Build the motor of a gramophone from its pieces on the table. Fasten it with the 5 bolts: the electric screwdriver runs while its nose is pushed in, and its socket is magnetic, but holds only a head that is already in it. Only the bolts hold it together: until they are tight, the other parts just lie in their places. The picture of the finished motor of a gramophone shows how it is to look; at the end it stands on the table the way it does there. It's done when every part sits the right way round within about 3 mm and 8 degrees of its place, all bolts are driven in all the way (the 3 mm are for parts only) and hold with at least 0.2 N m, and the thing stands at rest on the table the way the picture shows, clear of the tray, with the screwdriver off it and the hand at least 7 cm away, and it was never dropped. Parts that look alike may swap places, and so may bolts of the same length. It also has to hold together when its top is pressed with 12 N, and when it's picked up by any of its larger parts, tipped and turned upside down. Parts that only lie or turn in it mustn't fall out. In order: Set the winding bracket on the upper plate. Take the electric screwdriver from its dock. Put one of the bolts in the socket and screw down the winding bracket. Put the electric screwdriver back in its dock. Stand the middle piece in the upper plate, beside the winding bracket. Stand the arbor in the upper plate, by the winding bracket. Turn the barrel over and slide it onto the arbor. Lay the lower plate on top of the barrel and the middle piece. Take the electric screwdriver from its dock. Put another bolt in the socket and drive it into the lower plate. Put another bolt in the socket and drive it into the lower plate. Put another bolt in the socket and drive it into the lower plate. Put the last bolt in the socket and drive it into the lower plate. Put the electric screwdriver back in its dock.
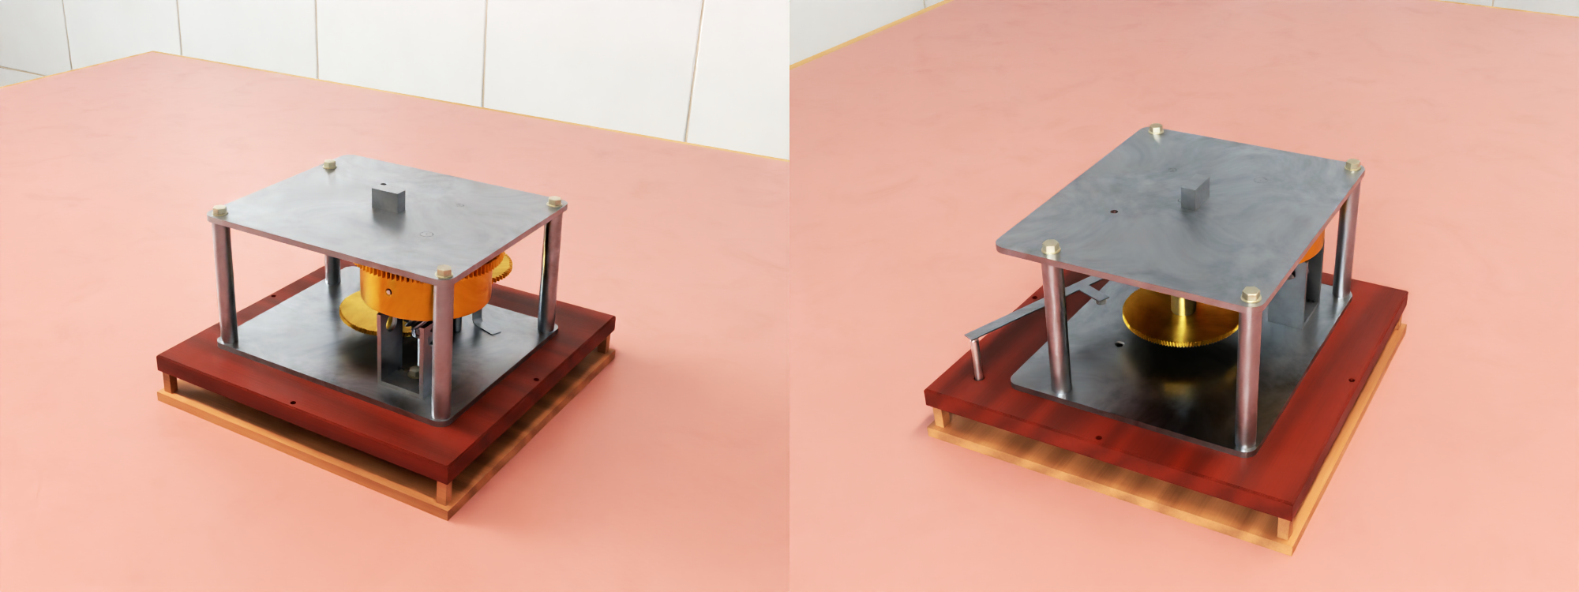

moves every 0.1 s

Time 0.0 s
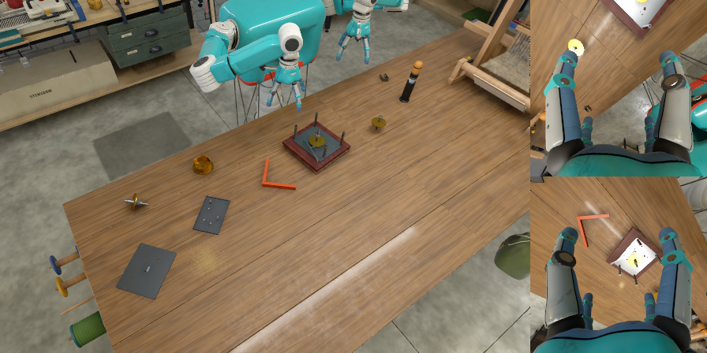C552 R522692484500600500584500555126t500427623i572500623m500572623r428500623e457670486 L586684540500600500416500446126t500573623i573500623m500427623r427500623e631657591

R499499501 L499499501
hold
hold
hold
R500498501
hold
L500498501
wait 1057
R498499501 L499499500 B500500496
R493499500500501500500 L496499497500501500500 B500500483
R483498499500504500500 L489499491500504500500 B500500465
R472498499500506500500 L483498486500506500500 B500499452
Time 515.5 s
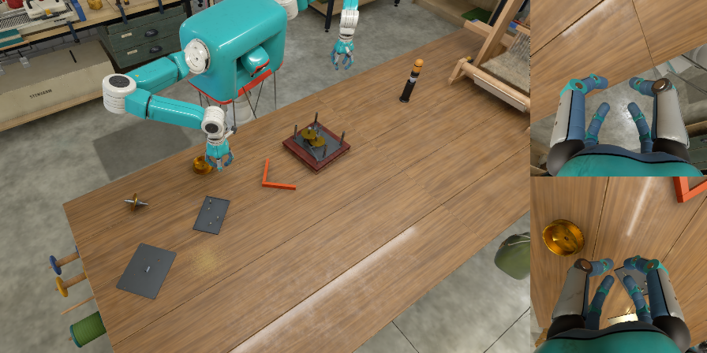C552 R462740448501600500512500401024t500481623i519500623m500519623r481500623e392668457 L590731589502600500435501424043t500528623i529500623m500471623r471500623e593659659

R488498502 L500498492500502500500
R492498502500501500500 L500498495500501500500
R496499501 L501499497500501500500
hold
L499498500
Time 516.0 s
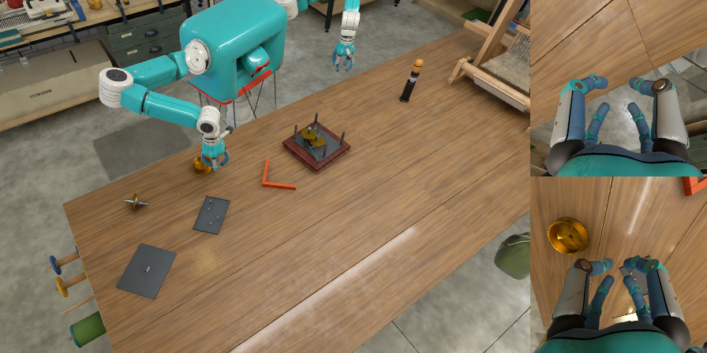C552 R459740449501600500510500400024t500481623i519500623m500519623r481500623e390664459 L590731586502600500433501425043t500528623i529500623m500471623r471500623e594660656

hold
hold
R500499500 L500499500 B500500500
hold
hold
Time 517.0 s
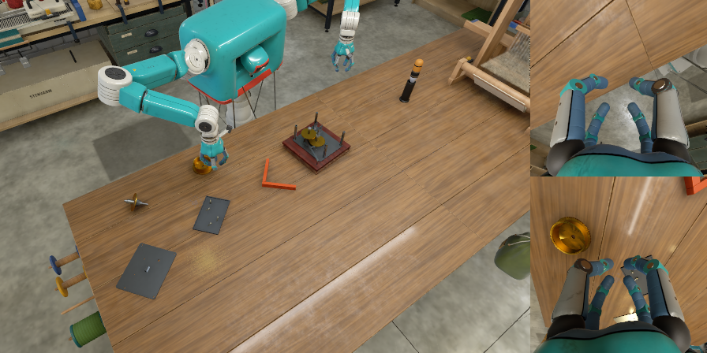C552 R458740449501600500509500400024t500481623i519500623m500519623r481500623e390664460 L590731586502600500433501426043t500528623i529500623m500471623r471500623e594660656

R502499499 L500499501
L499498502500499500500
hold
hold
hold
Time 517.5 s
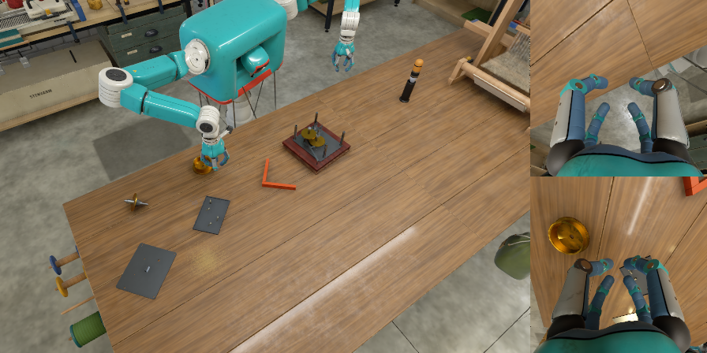C552 R459740449501600500510500400024t500481623i519500623m500519623r481500623e390664459 L590731586502600500434501425043t500528623i529500623m500471623r471500623e594660656

hold
hold
hold
hold
hold
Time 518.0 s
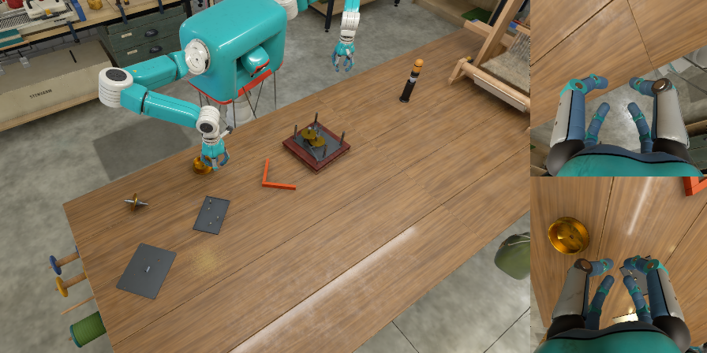C552 R459740449501600500510500400024t500481623i519500623m500519623r481500623e390664459 L590731586502600500434501425043t500528623i529500623m500471623r471500623e594660656

hold
hold
hold
hold
hold
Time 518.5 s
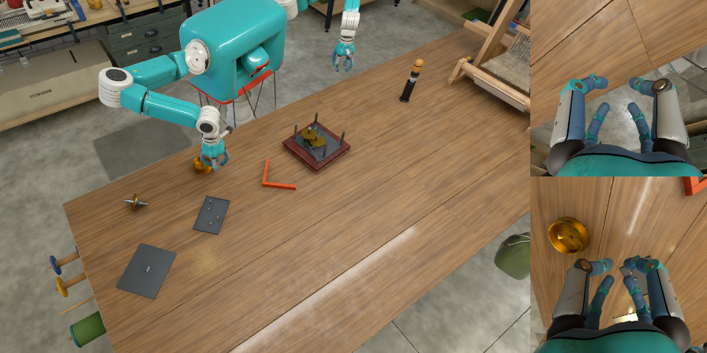C552 R459740449501600500510500400024t500481623i519500623m500519623r481500623e390664460 L590731586502600500434501425043t500528623i529500623m500471623r471500623e594660656

hold
hold
hold
hold
hold
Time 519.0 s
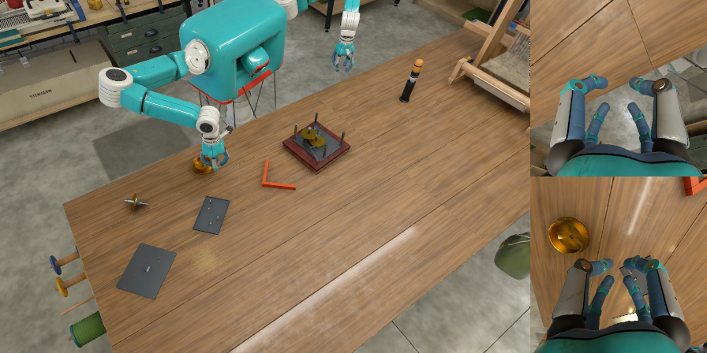C552 R459740449501600500510500400024t500481623i519500623m500519623r481500623e390664460 L590731586502600500434501425043t500528623i529500623m500471623r471500623e594660656

hold
hold
hold
hold
hold
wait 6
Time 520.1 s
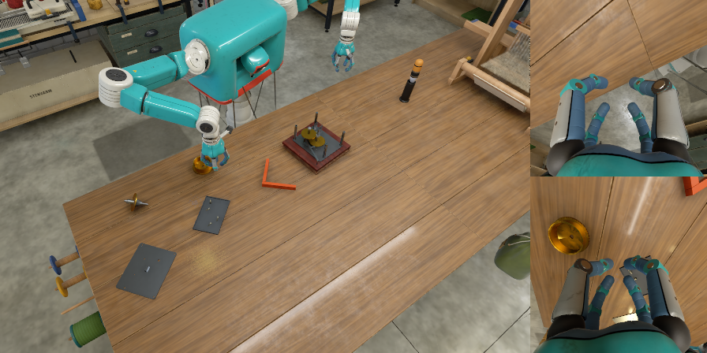C552 R459740449501600500510500400024t500481623i519500623m500519623r481500623e390664460 L590731586502600500434501425043t500528623i529500623m500471623r471500623e594660656

hold
hold
hold
hold
hold
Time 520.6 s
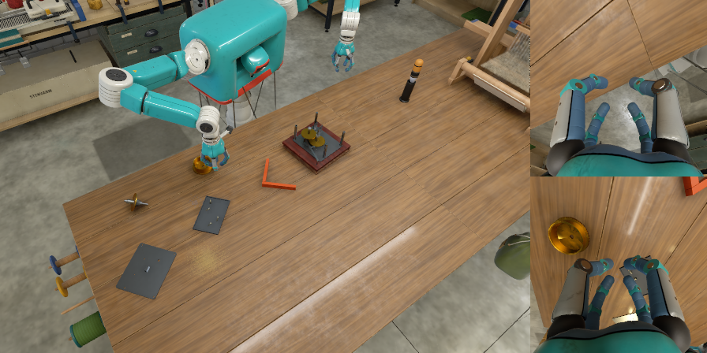C552 R459740449501600500510500400024t500481623i519500623m500519623r481500623e390664460 L590731586502600500434501425043t500528623i529500623m500471623r471500623e594660656

hold
hold
hold
hold
hold
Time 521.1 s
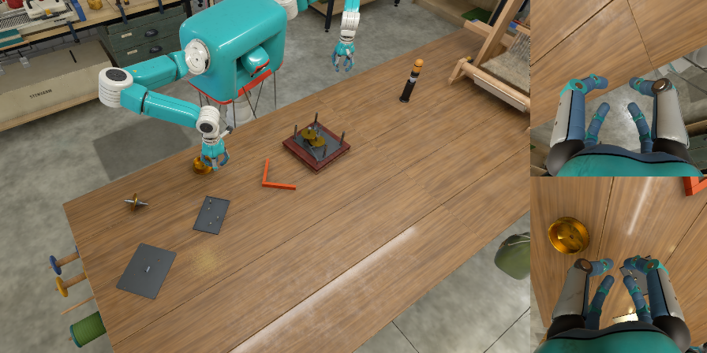C552 R459740449501600500510500400024t500481623i519500623m500519623r481500623e390664460 L590731586502600500434501425043t500528623i529500623m500471623r471500623e594660656

hold
hold
hold
hold
hold
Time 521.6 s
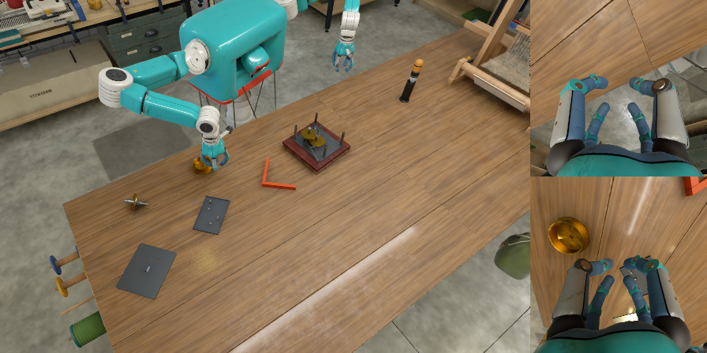C552 R459740449501600500510500400024t500481623i519500623m500519623r481500623e390664460 L590731586502600500434501425043t500528623i529500623m500471623r471500623e594660656

hold
hold
hold
hold
hold
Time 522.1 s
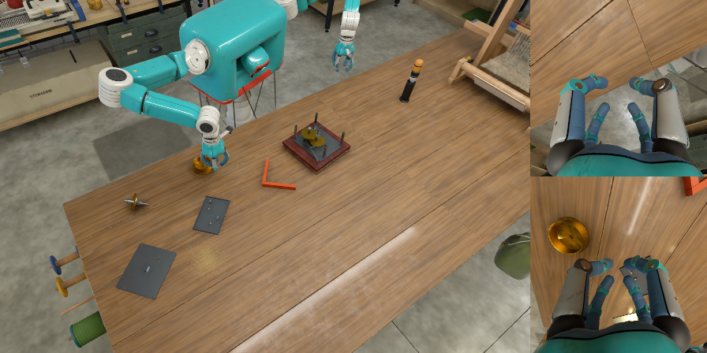C552 R459740449501600500510500400024t500481623i519500623m500519623r481500623e390664460 L590731586502600500434501425043t500528623i529500623m500471623r471500623e594660656

hold
hold
hold
hold
hold
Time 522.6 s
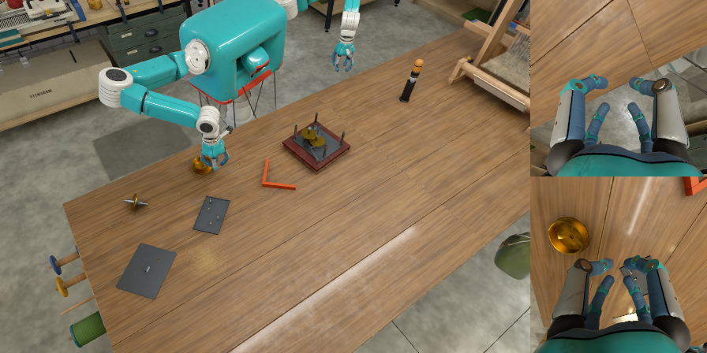C552 R459740449501600500510500400024t500481623i519500623m500519623r481500623e390664460 L590731586502600500434501425043t500528623i529500623m500471623r471500623e594660656

hold
R499498500500501500500
R494499498500507499500
R487499496501515498500r499500500
R479501495502525497500
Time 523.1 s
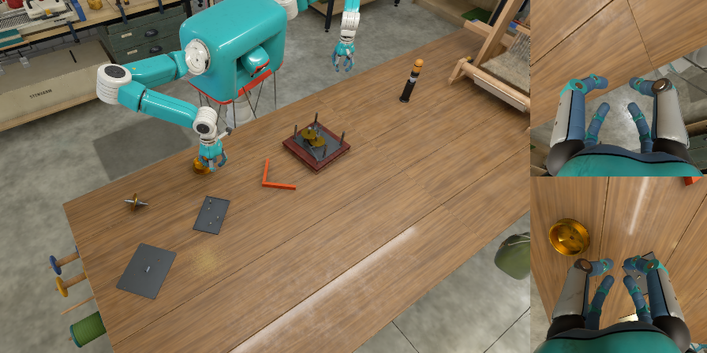C552 R457741448502600500502500400024t500481623i519500623m500519623r481500623e388661462 L590731586502600500434501425043t500528623i529500623m500471623r471500623e594660656

R472502492502533496500
R468500491503537496500
R467498491504539496500t500499500i501500500m500501500
R468498490504539496500
R469499490505539496500r499500500
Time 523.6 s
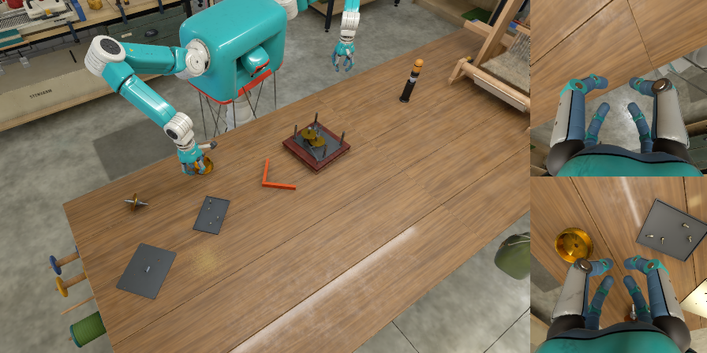C552 R441741444510599502440508420025t500481623i519500623m500519623r481500623e384646474 L590731586502600500434501425043t500528623i529500623m500471623r471500623e594660656

R469499490506539496500
R467498490507539496500
R467498489508539496500
R468499488509538496500t500499500i501500500m500501500
R469499490510538497500
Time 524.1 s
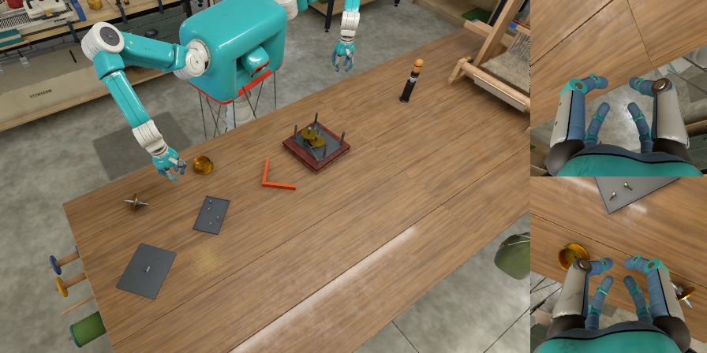C552 R422742437522598504403522492026t500480623i520500623m500520623r480500623e383641481 L590731586502600500434501425043t500528623i529500623m500471623r471500623e594660656

R469499491510538497500
R468500491511538497500e495503503
R467501491512537497500t500499500i501500500m500501500r499500500
R468501492512537498500
R468500492513537498500m500501500
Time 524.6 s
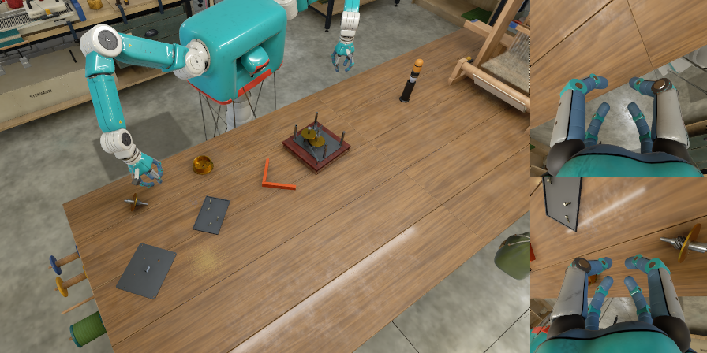C552 R406742433530595506421522557028t500479623i521500623m500521623r479500623e381642482 L590731586502600500434501425043t500528623i529500623m500471623r471500623e594660656

R468499491514537498500r499500500
R468500491514537498500i501500500m500501500
R468501491515536497500
R467500491516536497500
R467500491517536498500
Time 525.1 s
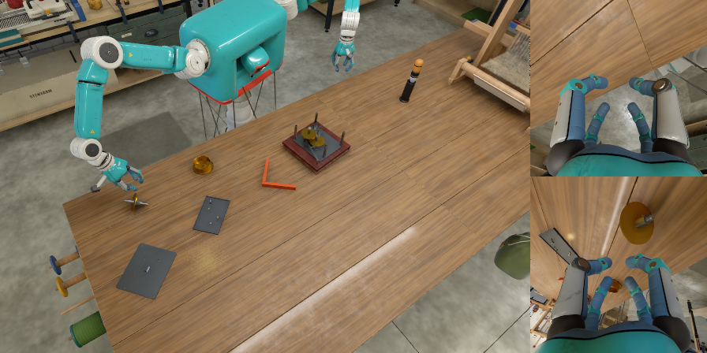C552 R387743427541591507487498599030t500479623i522500623m500522623r478500623e381647477 L590731586502600500434501425043t500528623i529500623m500471623r471500623e594660656

R467500490518535499500t500499500r499500500
R469500489517533498500
R472500489516530498500
R479500492513523499500
R486500496509515500500
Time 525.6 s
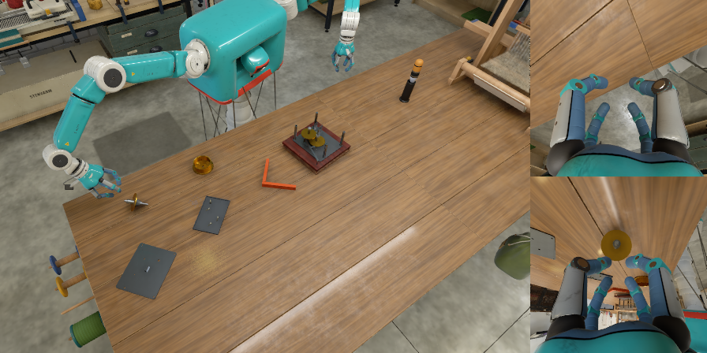C552 R371744422549587508542468585031t500478623i522500623m500522623r478500623e382660468 L590731586502600500434501425043t500528623i529500623m500471623r471500623e594660656

R493499499505508500500
R498499500
hold
hold
hold
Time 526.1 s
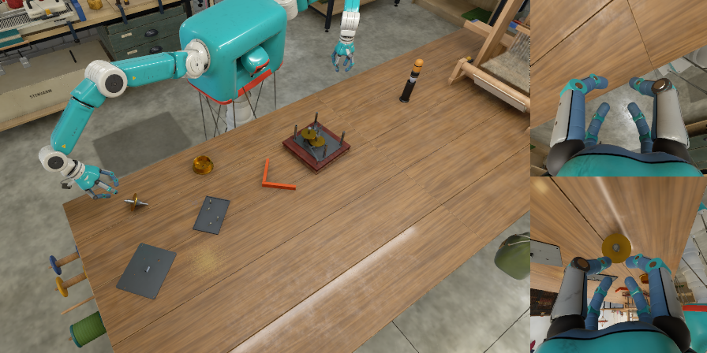C552 R370744422549586509548464580031t500478623i522500623m500522623r478500623e382662467 L590731586502600500434501425043t500528623i529500623m500471623r471500623e594660656

hold
hold
hold
hold
hold
